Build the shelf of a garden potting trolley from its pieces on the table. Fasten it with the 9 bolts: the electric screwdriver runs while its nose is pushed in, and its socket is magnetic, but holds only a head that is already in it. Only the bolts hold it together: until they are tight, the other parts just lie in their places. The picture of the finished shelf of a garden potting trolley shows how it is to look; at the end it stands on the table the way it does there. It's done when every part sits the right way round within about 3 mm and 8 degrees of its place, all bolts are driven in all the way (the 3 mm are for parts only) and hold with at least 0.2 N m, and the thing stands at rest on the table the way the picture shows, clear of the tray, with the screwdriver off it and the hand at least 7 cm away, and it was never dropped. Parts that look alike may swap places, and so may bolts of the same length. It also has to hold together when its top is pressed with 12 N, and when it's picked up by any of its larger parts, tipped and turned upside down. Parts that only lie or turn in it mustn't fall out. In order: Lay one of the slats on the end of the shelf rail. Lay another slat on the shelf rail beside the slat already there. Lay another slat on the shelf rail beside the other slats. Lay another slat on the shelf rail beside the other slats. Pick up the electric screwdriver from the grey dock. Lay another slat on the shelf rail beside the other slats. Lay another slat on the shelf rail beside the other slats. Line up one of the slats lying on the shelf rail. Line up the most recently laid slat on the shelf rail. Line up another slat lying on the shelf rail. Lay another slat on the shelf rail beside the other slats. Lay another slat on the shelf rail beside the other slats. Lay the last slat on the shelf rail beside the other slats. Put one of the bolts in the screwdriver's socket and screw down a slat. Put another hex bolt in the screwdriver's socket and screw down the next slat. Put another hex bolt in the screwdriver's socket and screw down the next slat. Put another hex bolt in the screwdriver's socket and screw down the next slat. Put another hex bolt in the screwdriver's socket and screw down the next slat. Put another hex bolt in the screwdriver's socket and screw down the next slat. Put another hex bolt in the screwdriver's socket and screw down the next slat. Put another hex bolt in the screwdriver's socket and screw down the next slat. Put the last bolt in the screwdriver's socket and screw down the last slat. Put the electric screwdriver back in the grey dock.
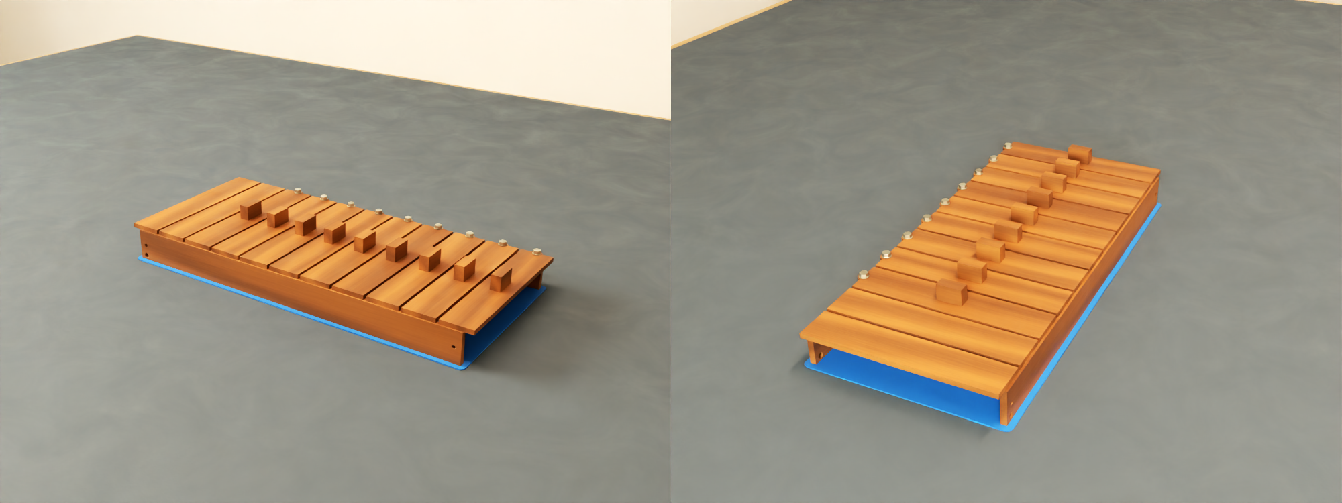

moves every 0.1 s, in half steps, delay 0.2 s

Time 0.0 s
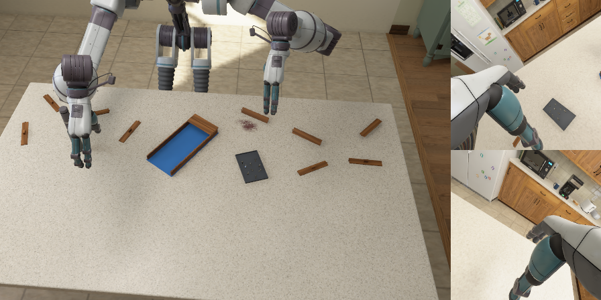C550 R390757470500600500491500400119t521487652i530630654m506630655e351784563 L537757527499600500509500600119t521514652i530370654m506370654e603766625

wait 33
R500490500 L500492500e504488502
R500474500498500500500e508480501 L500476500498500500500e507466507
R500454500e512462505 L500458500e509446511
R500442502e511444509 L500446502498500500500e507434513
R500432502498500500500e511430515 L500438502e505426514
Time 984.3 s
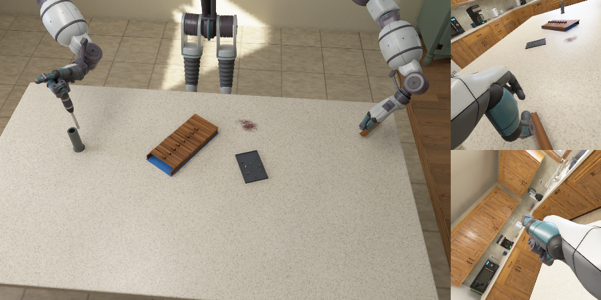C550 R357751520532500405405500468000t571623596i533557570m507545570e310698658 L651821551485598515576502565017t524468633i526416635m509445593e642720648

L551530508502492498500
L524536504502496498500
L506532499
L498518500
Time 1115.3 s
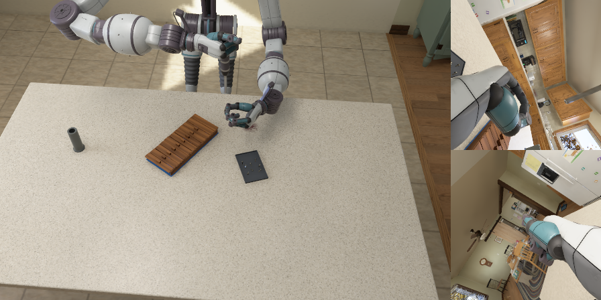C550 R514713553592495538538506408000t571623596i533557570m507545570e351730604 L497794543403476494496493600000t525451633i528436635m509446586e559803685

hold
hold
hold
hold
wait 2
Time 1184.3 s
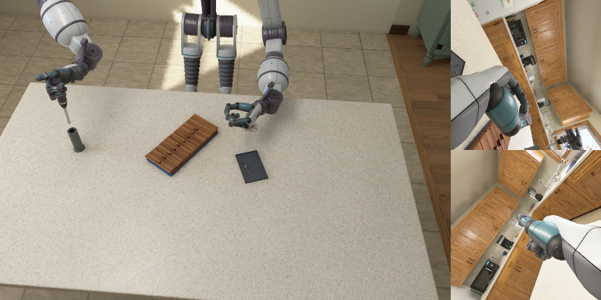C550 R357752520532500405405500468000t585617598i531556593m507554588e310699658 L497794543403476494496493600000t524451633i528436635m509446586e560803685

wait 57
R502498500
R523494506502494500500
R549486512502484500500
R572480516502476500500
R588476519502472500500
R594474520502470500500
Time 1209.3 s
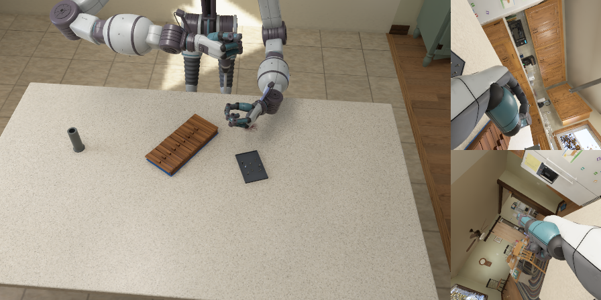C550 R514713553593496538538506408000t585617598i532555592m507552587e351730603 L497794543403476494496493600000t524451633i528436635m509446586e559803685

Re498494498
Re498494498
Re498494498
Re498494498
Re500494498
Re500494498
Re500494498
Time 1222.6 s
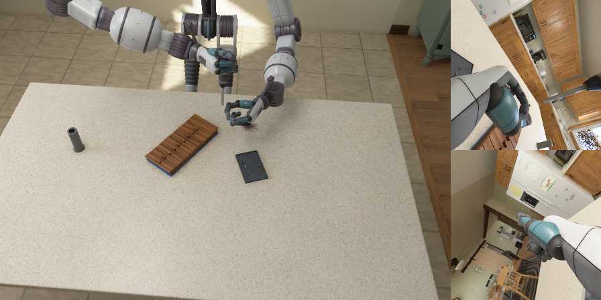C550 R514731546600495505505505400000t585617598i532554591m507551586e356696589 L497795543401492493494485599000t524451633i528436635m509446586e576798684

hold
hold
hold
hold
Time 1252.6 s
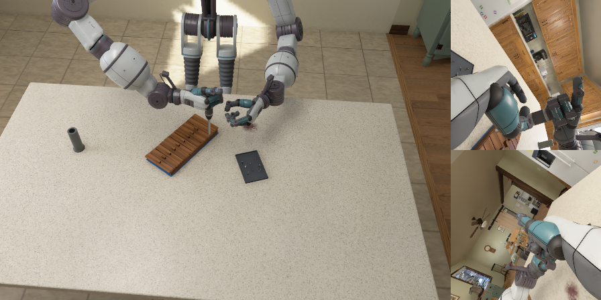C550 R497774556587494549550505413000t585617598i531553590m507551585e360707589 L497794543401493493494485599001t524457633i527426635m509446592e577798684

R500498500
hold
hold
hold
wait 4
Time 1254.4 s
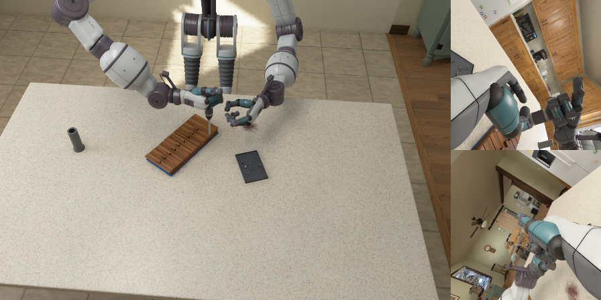C550 R497774556587494549550505413000t585617598i531553590m507551585e360707589 L497794543401493493494485599001t524457633i527426635m509446592e577798684

hold
hold
hold
hold
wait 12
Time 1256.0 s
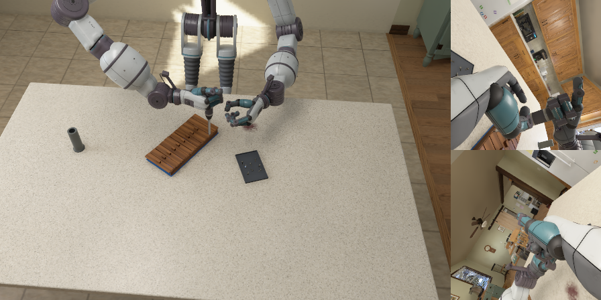C550 R497774556587494549550505413000t585617598i531553590m507551585e360707589 L497794543401493493494485599001t524457633i527426635m509446592e577798684

hold
hold
hold
hold
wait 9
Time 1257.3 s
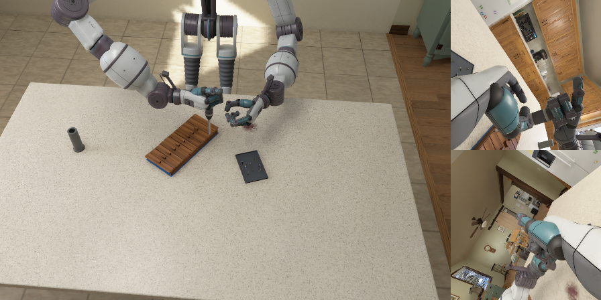C550 R497774556587494549550505413000t585617598i531553590m507551585e360707589 L497794543401493493494485599001t524457633i527426635m509446592e577798684

hold
hold
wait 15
L500502500497500506500
L498502500491500513500
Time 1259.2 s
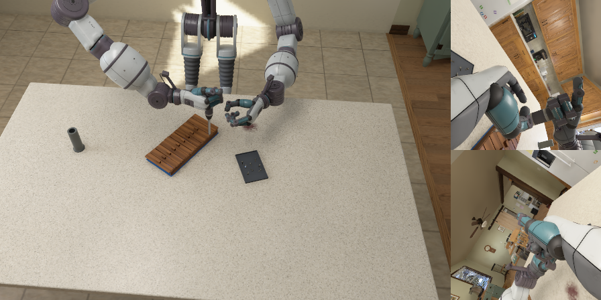C550 R497774556587494549550505413000t585617598i531553590m507551585e360707589 L497794543401493493494485599001t524457633i527426635m509446592e577798684

L496504500489500515500
L496502500489500515500
hold
L500500500498500504500
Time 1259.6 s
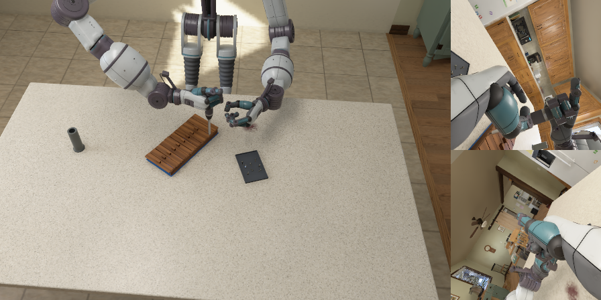C550 R497774556587494549550505413000t585617598i531553590m507551585e360707588 L497795543402484493495491599001t524457633i527426636m509446592e568801685

hold
hold
hold
L498500500
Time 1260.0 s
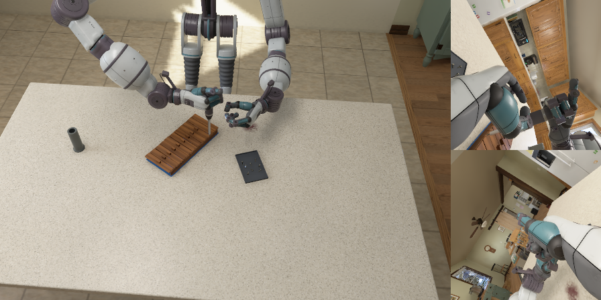C550 R497774556587494549550505413000t585617598i531553590m507551585e360707589 L497794543402480494495493600001t524457633i527426636m509446592e563802686

hold
hold
hold
hold
hold
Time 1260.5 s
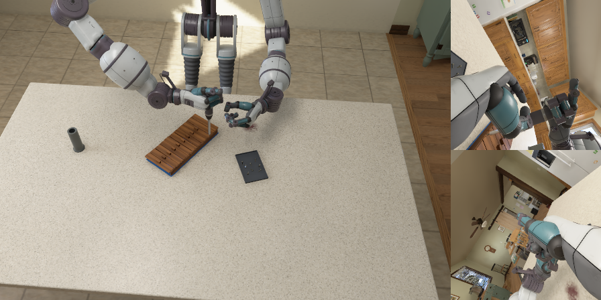C550 R497774556587494549550505413000t585617598i531553590m507551585e360707589 L497795543402480494495492600001t524457633i527426636m509446592e563802686

hold
hold
hold
hold
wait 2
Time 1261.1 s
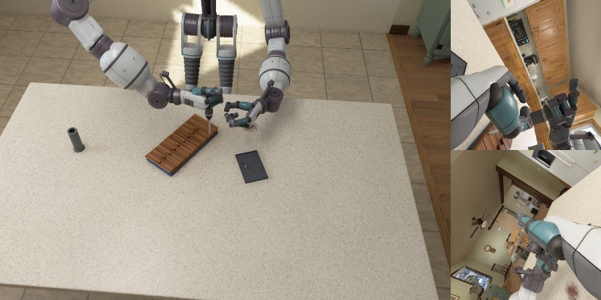C550 R497774556587494549550505413000t585617598i531553590m507551585e360707589 L497795543402480494495492600001t524457633i527426636m509446592e563802686

hold
hold
hold
hold
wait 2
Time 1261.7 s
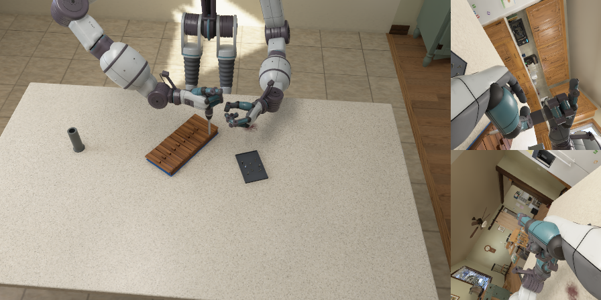C550 R497774556587494549550505413000t585617598i531553590m507551585e360707589 L497795543402480494495492600001t524457633i527426636m509446592e563802686

hold
hold
hold
hold
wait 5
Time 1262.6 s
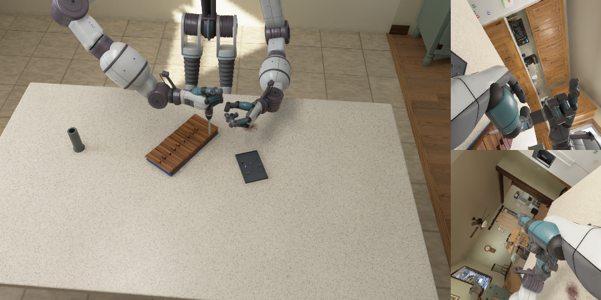C550 R497774556587494549550505413000t585617598i531553590m507551585e360707589 L497795543402480494495492600001t524457633i527426636m509446592e563802686

hold
hold
hold
hold
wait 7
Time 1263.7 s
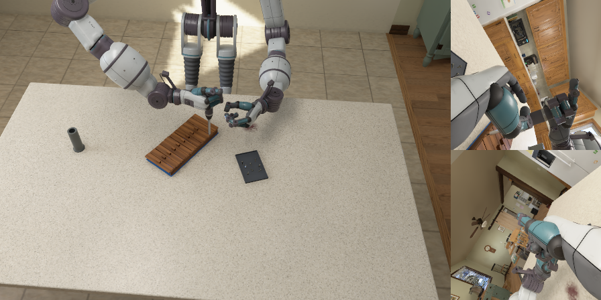C550 R497774556587494549550505413000t585617598i531553590m507551585e360707589 L497795543402480494495492600001t524457633i527426636m509446592e563802686

hold
hold
hold
hold
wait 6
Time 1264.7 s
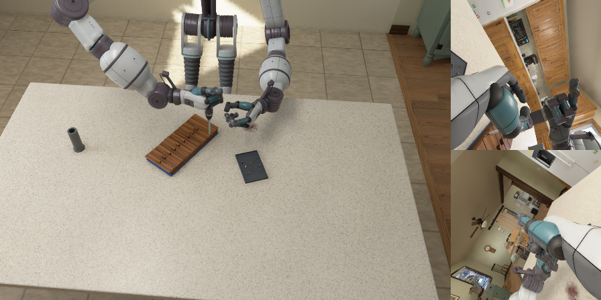C550 R497774556587494549550505413000t585617598i531553590m507551585e360707589 L497795543402480494495492600001t524457633i527426636m509446592e563802686

hold
hold
hold
hold
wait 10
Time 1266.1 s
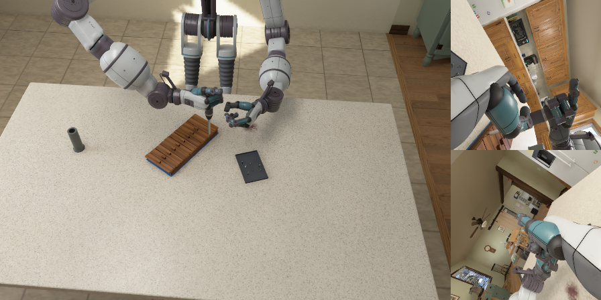C550 R497774556587494549550505413000t585617598i531553590m507551585e360707589 L497795543402480494495492600001t524457633i527426636m509446592e563802686

hold
hold
hold
hold
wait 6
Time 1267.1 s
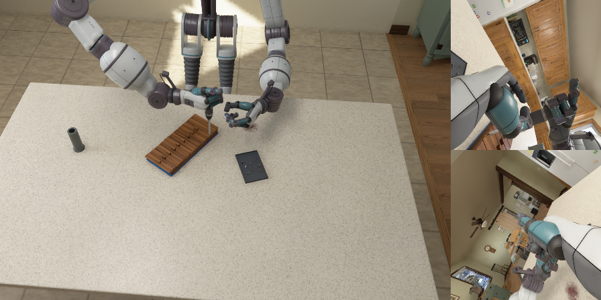C550 R497774556587494549550505413000t585617598i531553590m507551585e360707589 L497795543402480494495492600001t524457633i527426636m509446592e563802686

hold
hold
hold
hold
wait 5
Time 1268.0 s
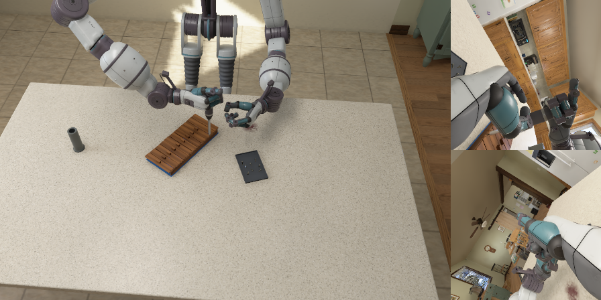C550 R497774556587494549550505413000t585617598i531553590m507551585e360707589 L497795543402480494495492600001t524457633i527426636m509446592e563802686

hold
hold
hold
hold
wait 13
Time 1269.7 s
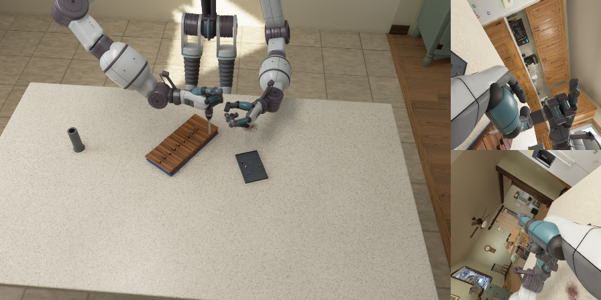C550 R497774556587494549550505413000t585617598i531553590m507551585e360707589 L497795543402480494495492600001t524457633i527426636m509446592e563802686

hold
hold
hold
hold
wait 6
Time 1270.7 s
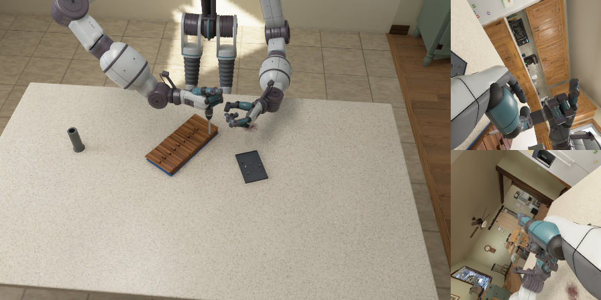C550 R497774556587494549550505413000t585617598i531553590m507551585e360707589 L497795543402480494495492600001t524457633i527426636m509446592e563802686

hold
hold
hold
hold
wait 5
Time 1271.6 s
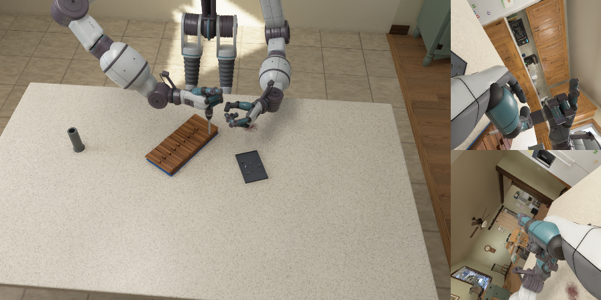C550 R497774556587494549550505413000t585617598i531553590m507551585e360707589 L497795543402480494495492600001t524457633i527426636m509446592e563802686

hold
hold
hold
hold
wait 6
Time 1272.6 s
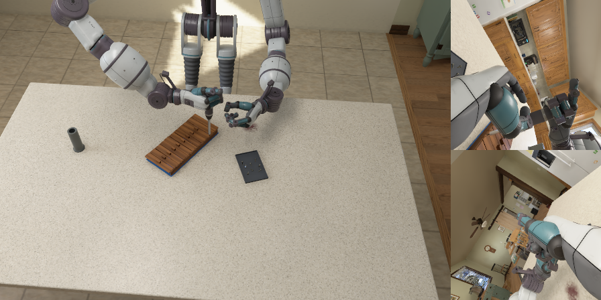C550 R497774556587494549550505413000t585617598i531553590m507551585e360707589 L497795543402480494495492600001t524457633i527426636m509446592e563802686

hold
hold
hold
hold
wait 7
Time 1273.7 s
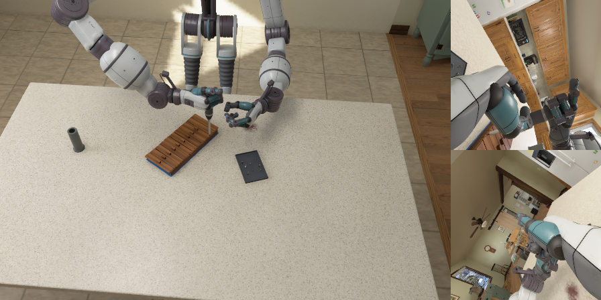C550 R497774556587494549550505413000t585617598i531553590m507551585e360707589 L497795543402480494495492600001t524457633i527426636m509446592e563802686

hold
hold
hold
hold
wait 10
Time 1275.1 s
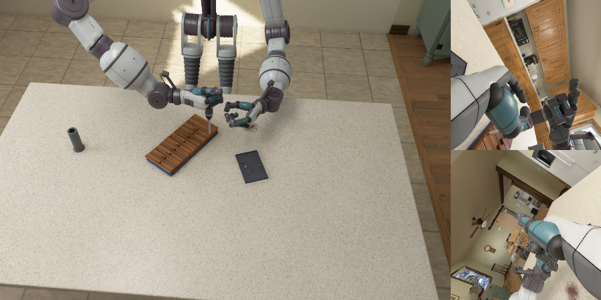C550 R497774556587494549550505413000t585617598i531553590m507551585e360707589 L497795543402480494495492600001t524457633i527426636m509446592e563802686

hold
hold
hold
hold
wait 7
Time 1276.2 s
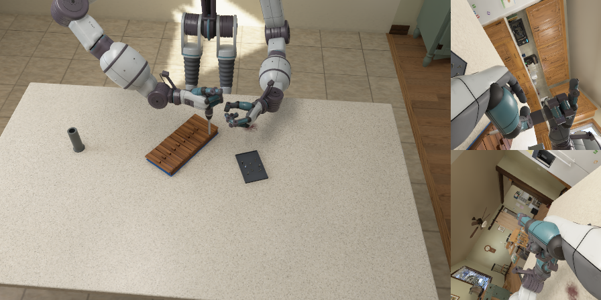C550 R497774556587494549550505413000t585617598i531553590m507551585e360707589 L497795543402480494495492600001t524457633i527426636m509446592e563802686

hold
hold
hold
hold
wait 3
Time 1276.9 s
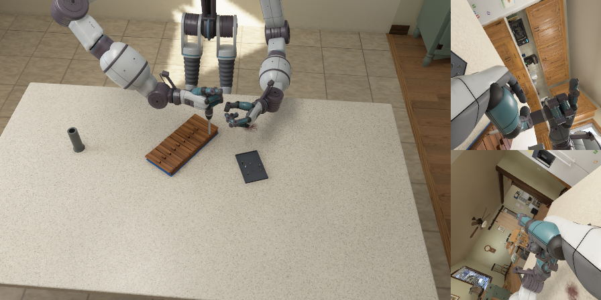C550 R497774556587494549550505413000t585617598i531553590m507551585e360707589 L497795543402480494495492600001t524457633i527426636m509446592e563802686

hold
hold
hold
hold
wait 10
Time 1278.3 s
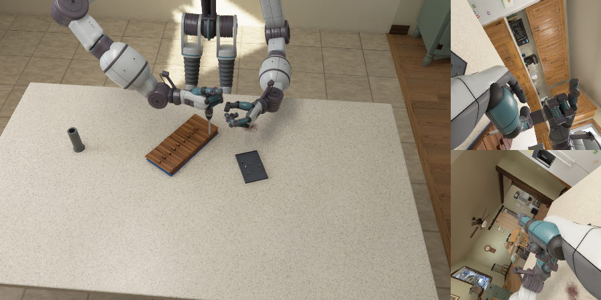C550 R497774556587494549550505413000t585617598i531553590m507551585e360707589 L497795543402480494495492600001t524457633i527426636m509446592e563802686

hold
hold
hold
hold
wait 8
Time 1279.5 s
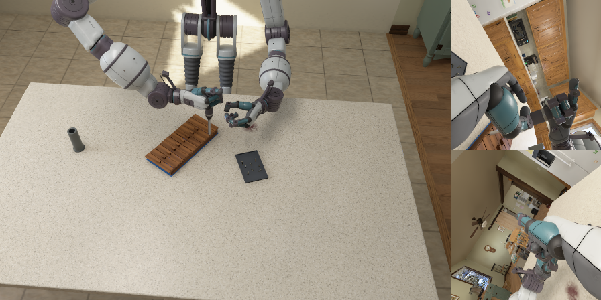C550 R497774556587494549550505413000t585617598i531553590m507551585e360707589 L497795543402480494495492600001t524457633i527426636m509446592e563802686

hold
hold
hold
hold
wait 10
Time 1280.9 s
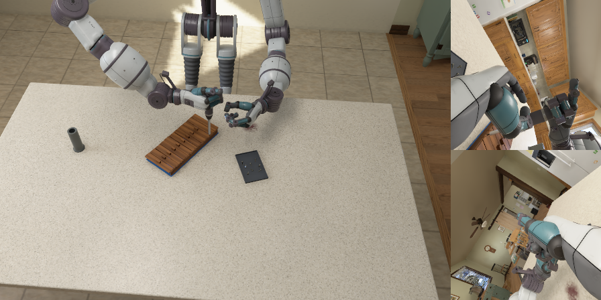C550 R497774556587494549550505413000t585617598i531553590m507551585e360707589 L497795543402480494495492600001t524457633i527426636m509446592e563802686

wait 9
R498500500
R498502500
R496506500
R496506500
R496506498
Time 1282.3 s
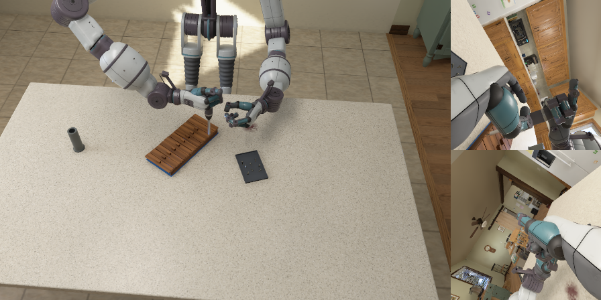C550 R497774556587494549550505413000t585617598i531553590m507551585e360707589 L497795543402480494495492600001t524457633i527426636m509446592e563802686

R496504498
R498504500
hold
hold
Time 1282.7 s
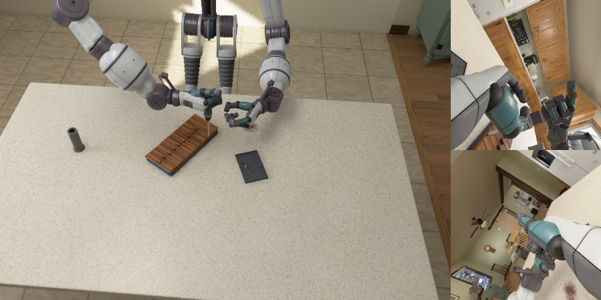C550 R496776556587494549550505413000t585617598i531553590m507551585e360708589 L497795543402480494495492600001t524457633i527426636m509446592e563802686

R500500500
hold
hold
hold
hold
R500500500
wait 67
R498496500
hold
Ri501500496e493508507
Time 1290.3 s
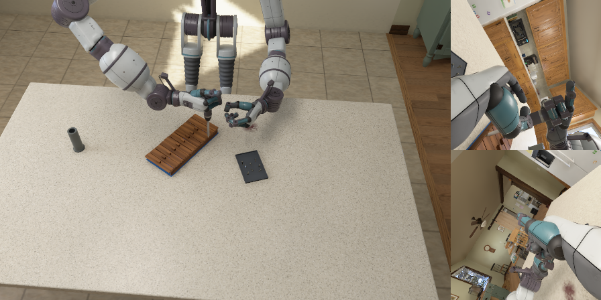C550 R496776556587494549550505413000t585617598i531553590m507551585e360708589 L497795543402480494495492600001t524457633i527426636m509446592e563802686

R498500502m500501496e489516511
R498502502e489516511 L500500500
hold
R500500498
